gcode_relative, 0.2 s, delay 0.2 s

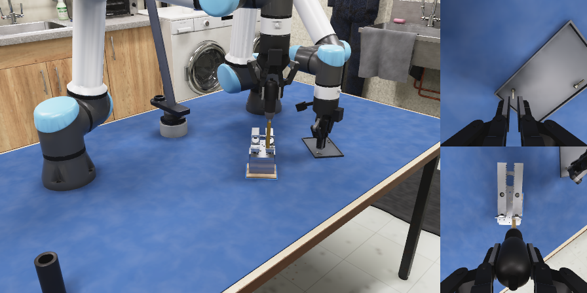R 457 4 267, -3 0 -100, 71 71 -2, 35. L 474 239 51, 0 0 -100, -15 99 0, 10. Camera 1119 -760 592, -68 59 -44, 66 75 -1

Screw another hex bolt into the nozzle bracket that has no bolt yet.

T1 G91 G1 X0.0 Y0.0 Z0.0 A0.0 B0.0 C0.0 S0.0
